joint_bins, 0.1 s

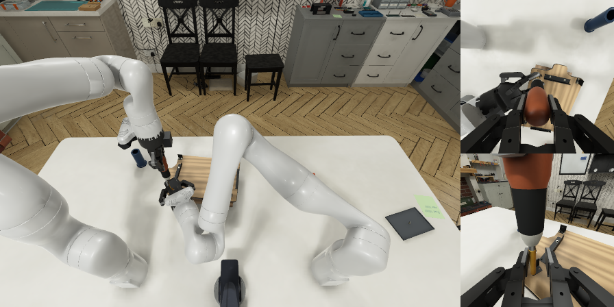R joints 56 67 -48 115 -48 -101 33, 329 214 899, 82 48 -30, 50 -86 0, 26. L joints 17 2 -5 112 1 66 -118, 337 225 1029, -1 1 -100, 99 11 -1, 34. Camera -84 -1 1581, 63 -1 -77, -1 -100 0

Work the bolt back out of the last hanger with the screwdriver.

128 128 128 128 128 128 128 77 128 128 128 128 128 127 110 0
